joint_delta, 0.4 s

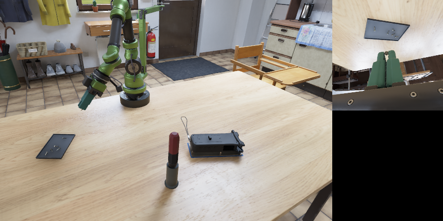R joints -24 -4 -104 132 -76 45 93, -54 -377 162, -43 -46 -78, 70 -71 4, 6. Camera 453 -982 584, -22 83 -52, 96 28 3

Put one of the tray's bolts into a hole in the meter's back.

R461507515380701765424494
